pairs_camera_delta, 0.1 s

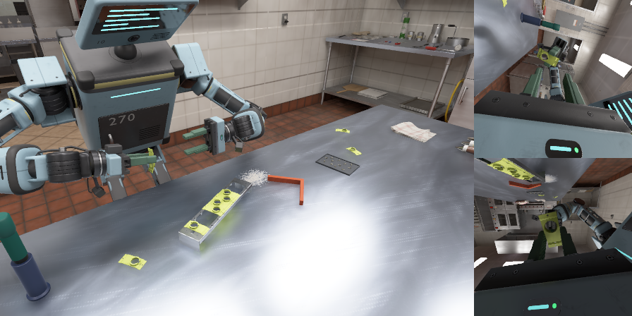R -249 0 806, 78 -10 62, -63 -19 75, 28. L -148 -42 862, -80 30 -52, -1 -87 -50, 42. Base. Camera 601, 0 -87 -49

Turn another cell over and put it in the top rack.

R: position x=+21 y=-20 z=+1 rotation rx=+11.8 ry=+2.3 rz=-1.1 grip=-5 | L: position x=-7 y=+3 z=-5 rotation rx=+0.1 ry=-0.1 rz=-0.1 | base forward=+0 left=+0 turn_left=+0.0
